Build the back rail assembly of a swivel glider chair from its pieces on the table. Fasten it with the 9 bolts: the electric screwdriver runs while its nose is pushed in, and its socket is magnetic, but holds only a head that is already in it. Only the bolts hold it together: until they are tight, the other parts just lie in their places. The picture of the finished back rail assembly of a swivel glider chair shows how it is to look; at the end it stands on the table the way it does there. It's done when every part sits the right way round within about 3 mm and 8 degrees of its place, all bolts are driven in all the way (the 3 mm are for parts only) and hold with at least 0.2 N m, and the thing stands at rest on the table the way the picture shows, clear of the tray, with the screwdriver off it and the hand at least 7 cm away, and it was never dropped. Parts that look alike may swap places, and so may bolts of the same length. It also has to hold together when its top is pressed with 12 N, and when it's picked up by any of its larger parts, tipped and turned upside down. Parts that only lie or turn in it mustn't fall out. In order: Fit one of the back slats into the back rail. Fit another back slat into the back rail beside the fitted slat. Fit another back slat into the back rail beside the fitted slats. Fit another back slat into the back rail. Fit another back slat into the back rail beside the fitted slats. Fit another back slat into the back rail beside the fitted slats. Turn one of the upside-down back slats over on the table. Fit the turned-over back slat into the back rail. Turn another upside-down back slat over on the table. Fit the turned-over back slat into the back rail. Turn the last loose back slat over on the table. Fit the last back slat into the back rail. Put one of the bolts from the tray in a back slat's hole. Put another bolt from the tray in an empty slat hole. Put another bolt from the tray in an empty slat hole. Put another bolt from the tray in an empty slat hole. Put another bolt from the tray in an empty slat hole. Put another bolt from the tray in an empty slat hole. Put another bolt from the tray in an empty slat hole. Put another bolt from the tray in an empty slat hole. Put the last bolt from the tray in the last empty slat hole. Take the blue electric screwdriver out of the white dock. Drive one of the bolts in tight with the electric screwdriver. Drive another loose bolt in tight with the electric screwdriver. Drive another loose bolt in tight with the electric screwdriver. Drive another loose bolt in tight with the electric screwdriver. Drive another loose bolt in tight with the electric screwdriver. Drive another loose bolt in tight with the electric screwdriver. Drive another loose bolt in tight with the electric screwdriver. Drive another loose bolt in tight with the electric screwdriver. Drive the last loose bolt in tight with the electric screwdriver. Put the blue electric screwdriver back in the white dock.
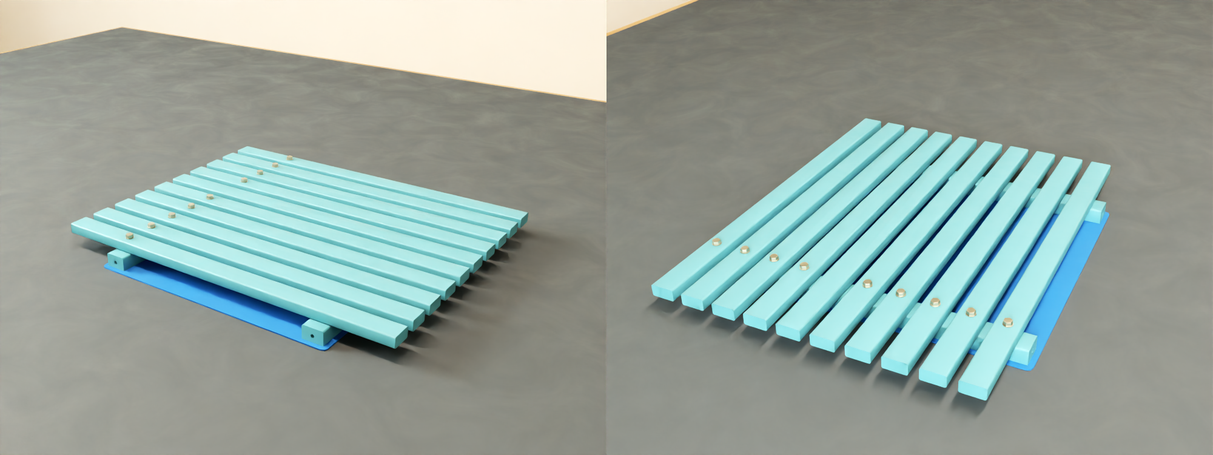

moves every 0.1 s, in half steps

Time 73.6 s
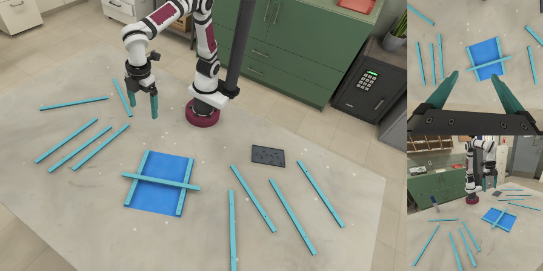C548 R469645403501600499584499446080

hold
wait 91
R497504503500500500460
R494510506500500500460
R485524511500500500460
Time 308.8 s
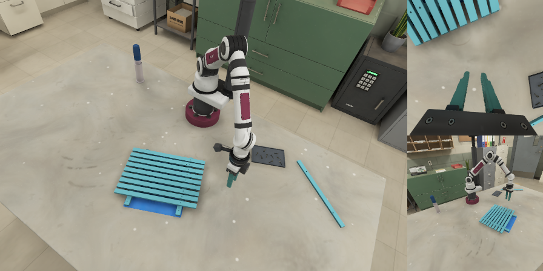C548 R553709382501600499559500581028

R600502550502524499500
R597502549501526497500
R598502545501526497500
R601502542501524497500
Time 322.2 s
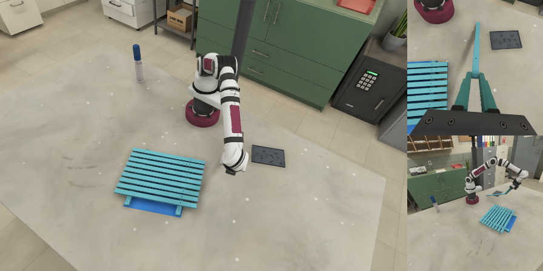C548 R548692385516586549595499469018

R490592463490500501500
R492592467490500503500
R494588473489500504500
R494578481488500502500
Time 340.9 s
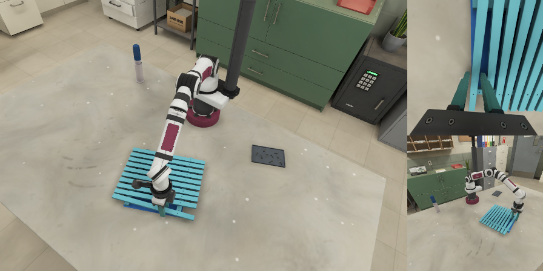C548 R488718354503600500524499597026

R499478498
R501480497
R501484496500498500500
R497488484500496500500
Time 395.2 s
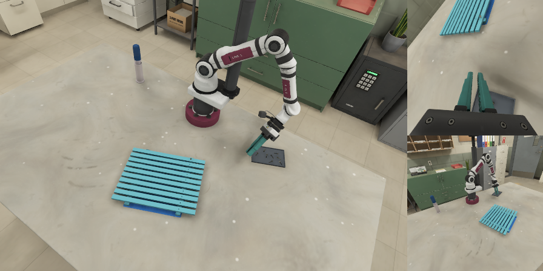C548 R570710417442569458486543589011

R544502526529438531500
R544502528527438533500
R541502529525442532500
R536500528522448529500
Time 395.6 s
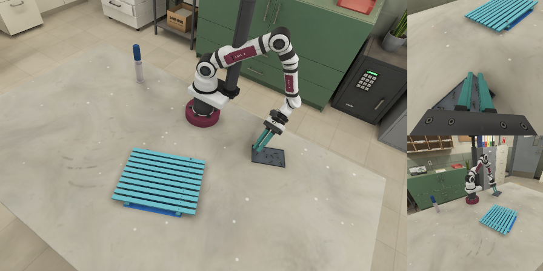C548 R579710423448565445439516578011

R528504523518458524500
R518512517512472517500
R509518510507484510500
R503524503
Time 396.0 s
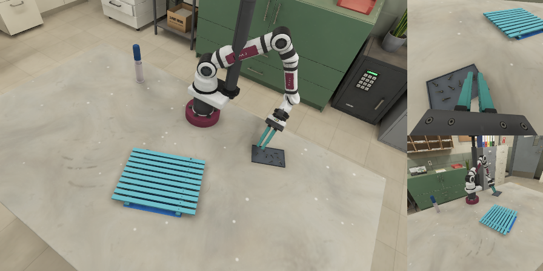C548 R583712427452564440421499562011

R500522500
hold
R500502500
hold
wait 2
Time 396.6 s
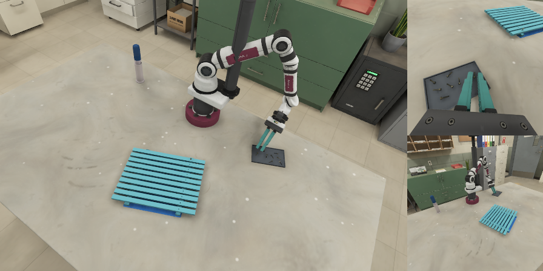C548 R583714427452564440421499562011

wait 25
R499504498500498500500
R498510494500496500500
R496514493500496500500
R496512495
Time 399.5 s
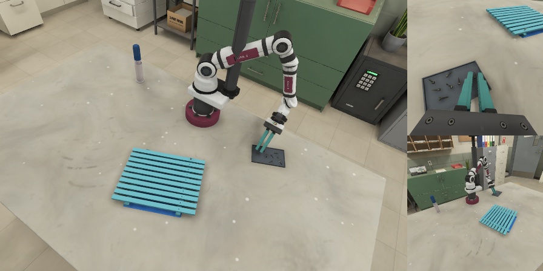C548 R582716426453564439420499560011

R499510496500498500500
R499512496
R497512497
R497508499
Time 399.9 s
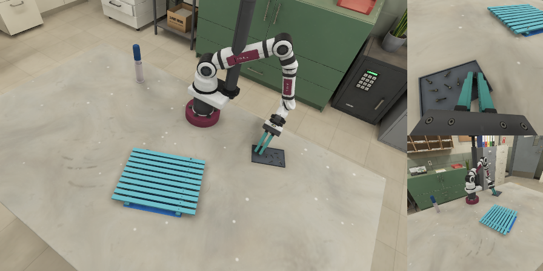C548 R582719425454564439420499559011

R498504501
R498506501
R498506501500500500489
hold
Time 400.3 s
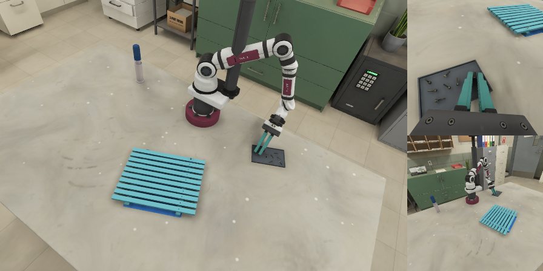C548 R582719425454563438420499559011

R499506498
hold
hold
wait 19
R499494498
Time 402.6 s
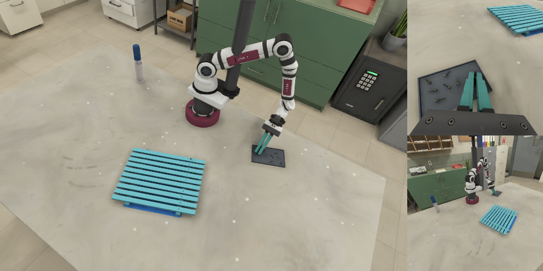C548 R582719425454563438420499560006

R497480499
R494464495503502497500
R489454491505506496500
R473464479512514492500
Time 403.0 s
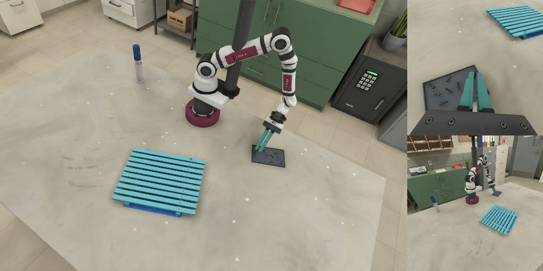C548 R580712424454566441421500561006

R456482466520522483500
R439494454526530475500
R429496449528536470500
R422494451529538466500
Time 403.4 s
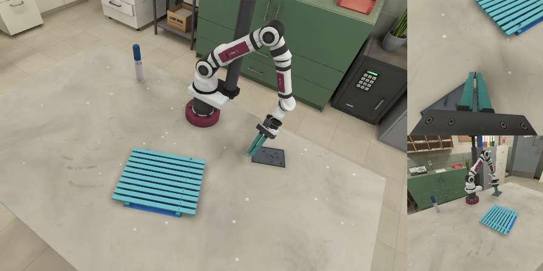C548 R568710415458583464435499576006

R417494455528538462500
R416494459523538461500
R415496464522538462500
R420494471518536463500
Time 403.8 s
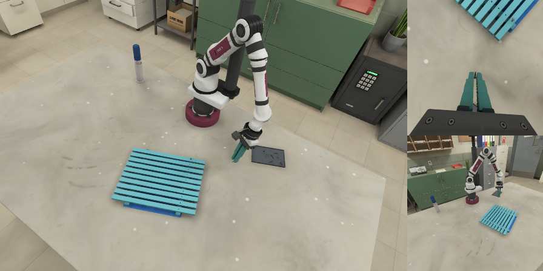C548 R551709407479597492459499591006

R424490478512534465500
R428492485511530467500
R430494491509528468500
R427496494506530467500
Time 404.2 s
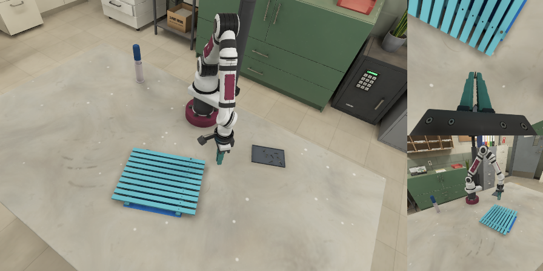C548 R535707403506600502481499598006

R423496495504530465500
R420494498503532461500
R417494503501536458500
R423496508498534461500
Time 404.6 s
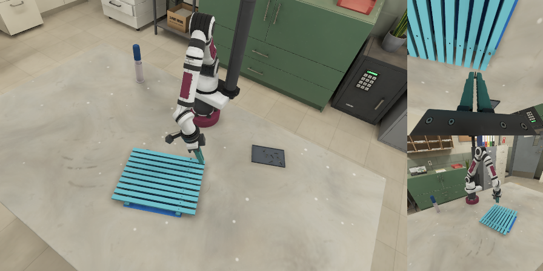C548 R518705402535594498506499600006

R436500510496528468500
R456512507497518478500
R477526505498510488500
R490528503498506494500
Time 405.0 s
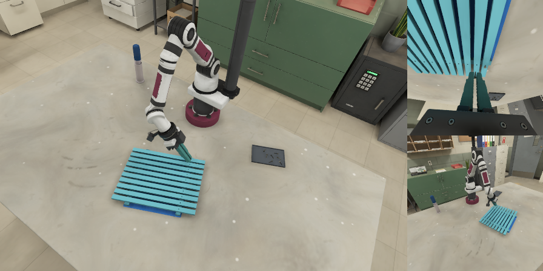C548 R508708404551585490521500598006

R498522501499502498500
R500514500
hold
hold
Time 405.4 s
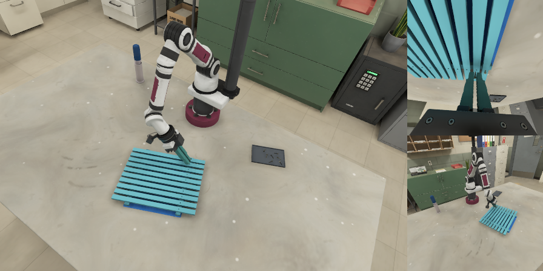C548 R507711404551585489522500598006

hold
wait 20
R501504502
R501508504
R501508504
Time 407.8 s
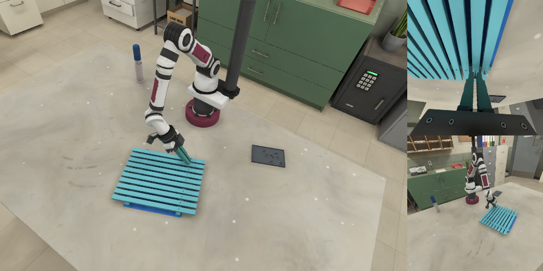C548 R508712405552585489521500598006

hold
R500502500
R500502500
R500502500
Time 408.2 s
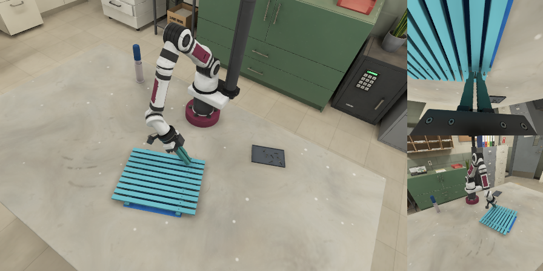C548 R508713405551585489522500598006

R500502500
R500502500
R500502500
hold
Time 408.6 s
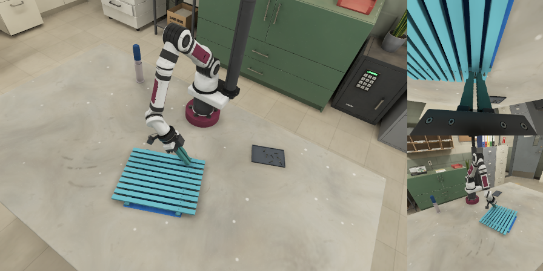C548 R508713405551585489522500598006

hold
R501500502
hold
R498502501
hold
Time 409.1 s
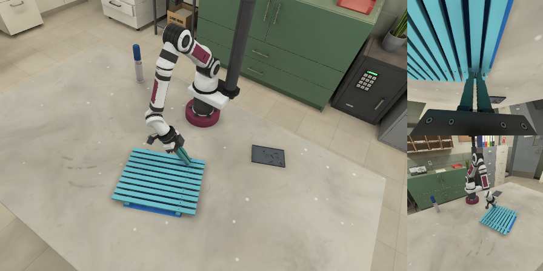C548 R508713405552585489522500598006

R499502498
hold
R500502500
R500504500
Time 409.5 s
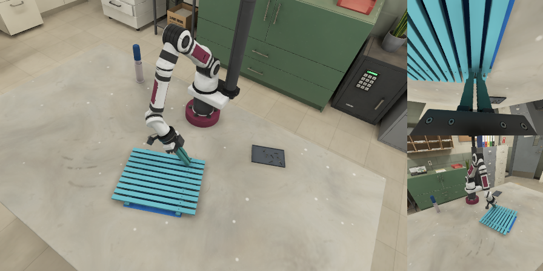C548 R508714405552585489522500598006

R500506500
hold
R500502500
hold
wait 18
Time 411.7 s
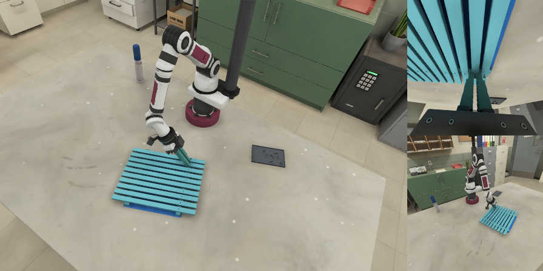C548 R508714405551585489522500598006

hold
R499500498500500500514
R499500498500500500508
R500500500
hold
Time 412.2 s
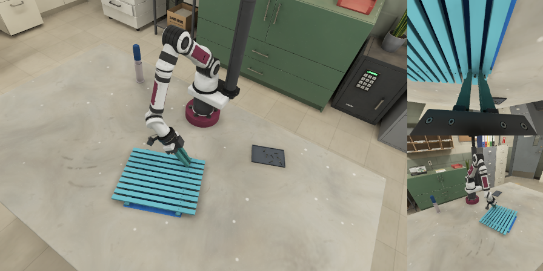C548 R508714404551585489522500598014

hold
hold
hold
hold
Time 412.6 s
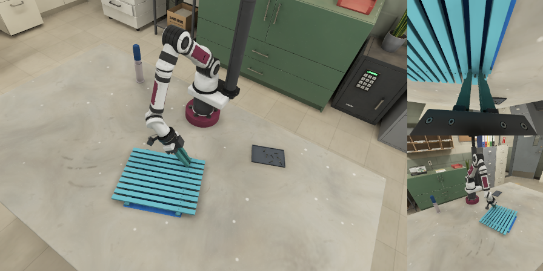C548 R508714404551585489522500598014

hold
hold
hold
hold
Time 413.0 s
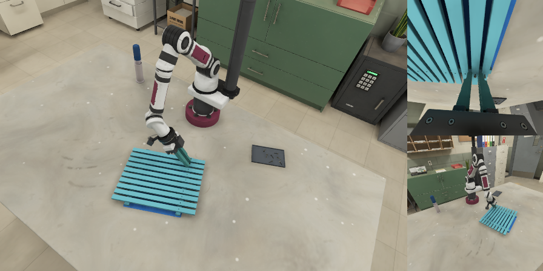C548 R508714404551585489522500598014

hold
hold
hold
hold
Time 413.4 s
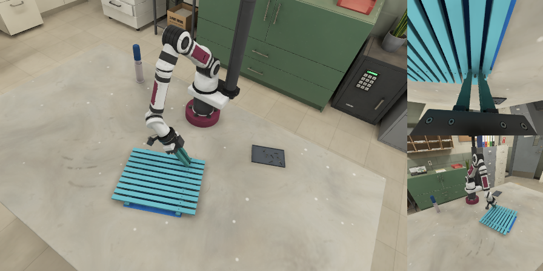C548 R508714404551585489522500598014

hold
hold
hold
hold
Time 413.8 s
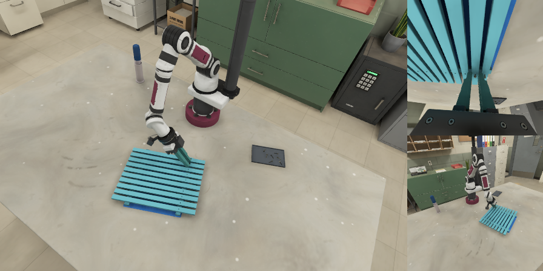C548 R508714404551585489522500598014

hold
hold
hold
hold
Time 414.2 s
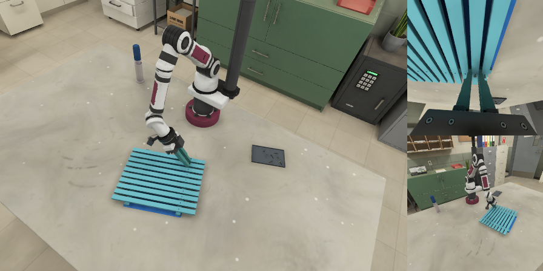C548 R508714404551585489522500598014

hold
hold
hold
hold
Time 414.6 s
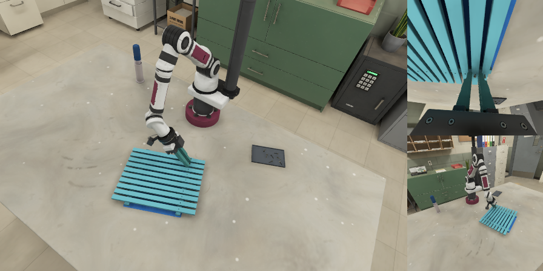C548 R508714404551585489522500598014

hold
hold
hold
hold
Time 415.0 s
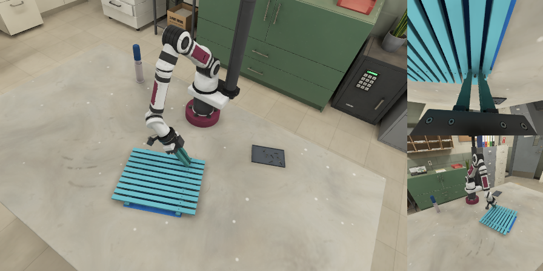C548 R508714404551585489522500598014

hold
hold
hold
R500494500
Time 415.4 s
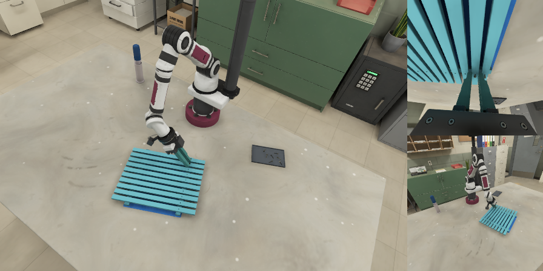C548 R508714404551585489522500598014

R500482500
R502474499501500502500
R506472498502498506500
R520478496504494511500
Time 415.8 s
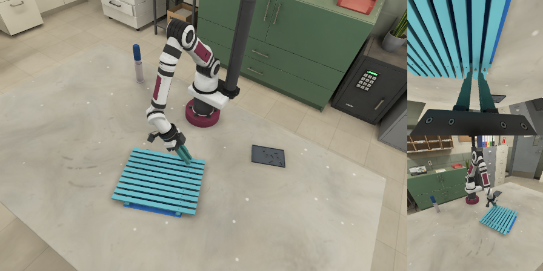C548 R509709404549587490521500598014

R544490493504490520500
R563500488505486528500
R574504487505484536500
R577502491503484537497
